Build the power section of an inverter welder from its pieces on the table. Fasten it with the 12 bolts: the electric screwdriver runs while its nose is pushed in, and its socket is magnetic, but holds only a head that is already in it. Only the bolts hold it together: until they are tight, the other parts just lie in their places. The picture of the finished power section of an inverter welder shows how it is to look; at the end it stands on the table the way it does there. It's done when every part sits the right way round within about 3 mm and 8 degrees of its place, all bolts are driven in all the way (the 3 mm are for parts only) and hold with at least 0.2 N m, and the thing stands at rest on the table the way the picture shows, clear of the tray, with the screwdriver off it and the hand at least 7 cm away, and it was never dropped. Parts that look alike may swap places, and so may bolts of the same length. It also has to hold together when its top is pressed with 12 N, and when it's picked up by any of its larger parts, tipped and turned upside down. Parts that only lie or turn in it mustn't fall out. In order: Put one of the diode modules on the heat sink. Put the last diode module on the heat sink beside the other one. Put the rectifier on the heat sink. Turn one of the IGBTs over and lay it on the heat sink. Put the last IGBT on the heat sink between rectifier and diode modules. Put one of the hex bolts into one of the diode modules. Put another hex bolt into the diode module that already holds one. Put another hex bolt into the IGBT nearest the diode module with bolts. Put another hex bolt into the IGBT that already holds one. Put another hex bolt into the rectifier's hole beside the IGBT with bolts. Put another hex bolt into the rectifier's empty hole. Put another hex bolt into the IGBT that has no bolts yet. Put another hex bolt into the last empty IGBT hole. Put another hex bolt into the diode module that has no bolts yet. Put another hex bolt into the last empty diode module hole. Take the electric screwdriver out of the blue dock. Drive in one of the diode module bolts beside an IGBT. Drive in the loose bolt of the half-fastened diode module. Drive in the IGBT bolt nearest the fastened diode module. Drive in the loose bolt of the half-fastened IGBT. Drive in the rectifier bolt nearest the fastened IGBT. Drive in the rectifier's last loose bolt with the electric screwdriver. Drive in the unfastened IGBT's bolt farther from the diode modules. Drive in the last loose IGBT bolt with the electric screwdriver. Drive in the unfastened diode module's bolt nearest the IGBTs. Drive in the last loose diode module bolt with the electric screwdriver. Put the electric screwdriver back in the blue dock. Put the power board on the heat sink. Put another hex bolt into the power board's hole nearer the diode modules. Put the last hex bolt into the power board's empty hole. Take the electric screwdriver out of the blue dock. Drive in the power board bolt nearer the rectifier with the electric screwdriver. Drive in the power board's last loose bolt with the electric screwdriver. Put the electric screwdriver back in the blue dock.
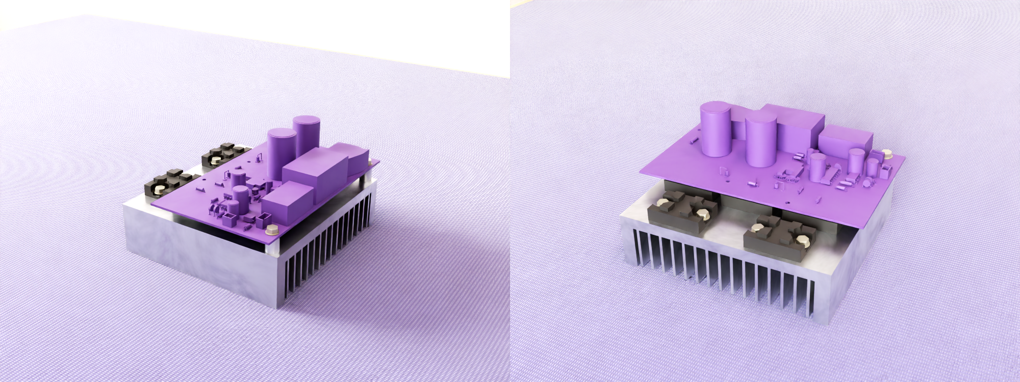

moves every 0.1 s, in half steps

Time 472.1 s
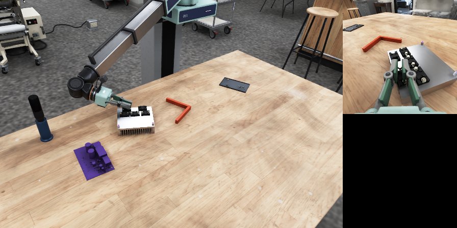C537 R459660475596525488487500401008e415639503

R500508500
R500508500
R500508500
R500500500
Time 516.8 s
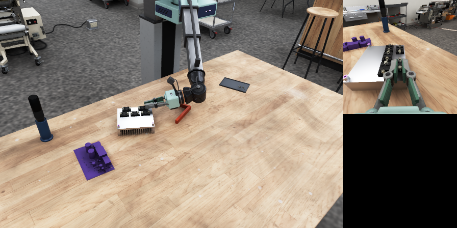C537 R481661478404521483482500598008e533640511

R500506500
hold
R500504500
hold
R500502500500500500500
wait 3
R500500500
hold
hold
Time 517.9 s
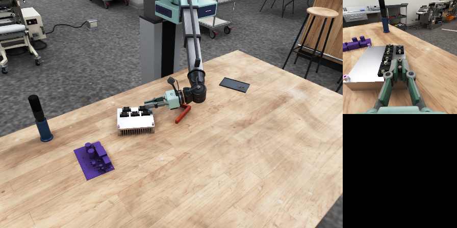C537 R481661478404520483482500598008e533641511

hold
hold
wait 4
R500500500500500500505
hold
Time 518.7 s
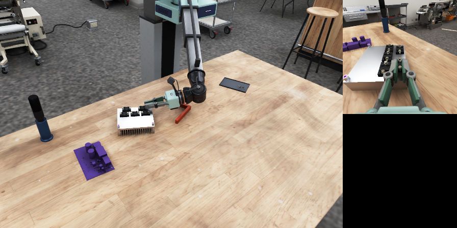C537 R481661478404521483482500598008e533641511

hold
hold
hold
hold
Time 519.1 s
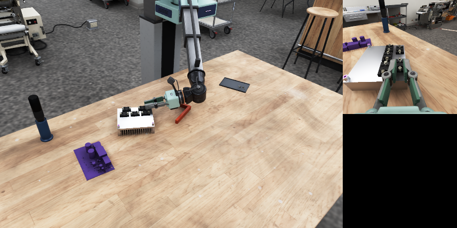C537 R481661478404520483482500598014e533641511

hold
hold
hold
hold
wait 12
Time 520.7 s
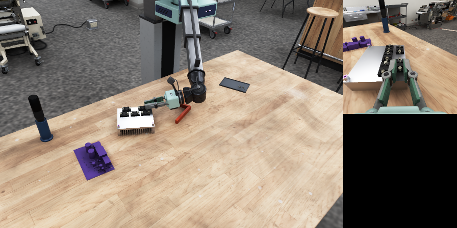C537 R481661478404521483482500598014e533641511

hold
hold
hold
hold
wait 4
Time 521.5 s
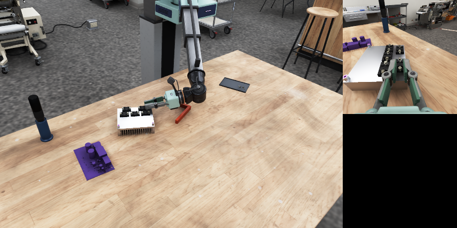C537 R481661478404521483482500598014e533641511

hold
hold
hold
hold
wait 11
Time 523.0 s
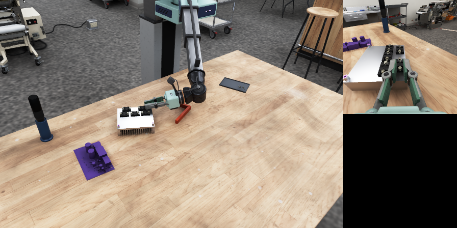C537 R481661478404521483482500598014e533641511

hold
hold
hold
hold
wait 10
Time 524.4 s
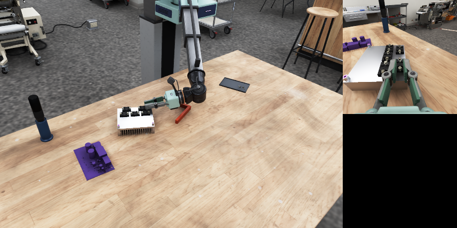C537 R481661478404521483482500598014e533641511

hold
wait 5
R500492500
R500480500
R500458500
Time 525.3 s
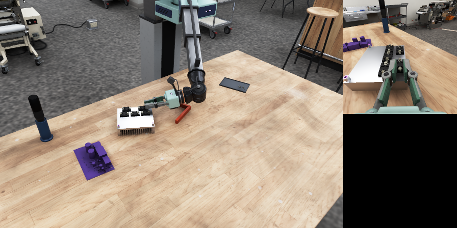C537 R481660478404521483482500598014e533640512

R502440499
R502438499
R502450499
R502468499
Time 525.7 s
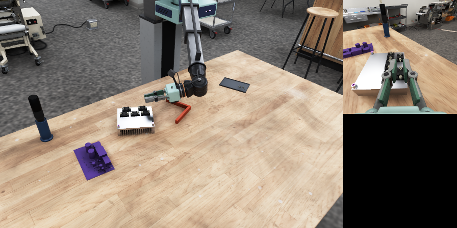C537 R481652478404521483482500598014e533632512

hold
hold
hold
hold
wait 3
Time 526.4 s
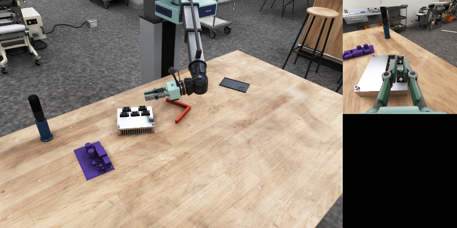C537 R481649478404521483482500598014e533630512

B500496500
B500488500
B500478500
B500469499
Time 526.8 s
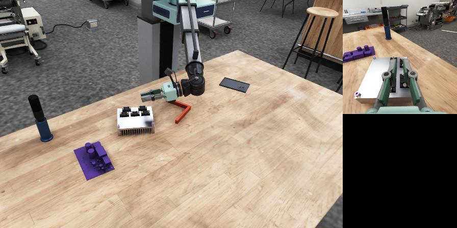C537 R476649474404520483482500598014e530630509

B500460499
B500452499
B501445500
B501440499
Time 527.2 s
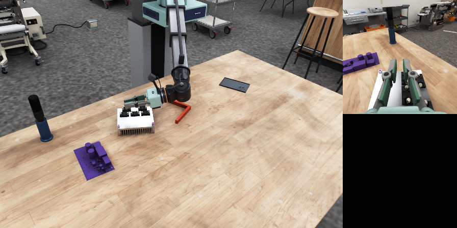C537 R462649462404521483482500598014e514630496

B500436499
B500433499
B501432499
B501432499
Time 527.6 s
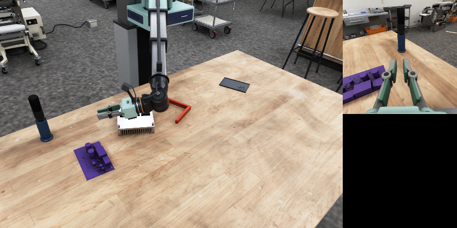C537 R436649441404521483483500599014e492630477

B500433499
B501435499
B501440499
R502500499 B500445499
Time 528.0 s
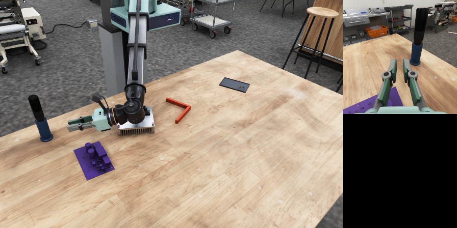C537 R417649425404521483483500599014e470630458

B501452499
B501460500
B500468500
B500477500
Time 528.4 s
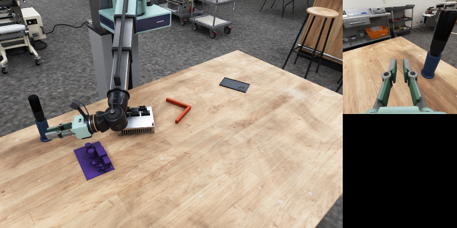C537 R402649413404521484483500599014e456630446

B500487500
hold
hold
hold
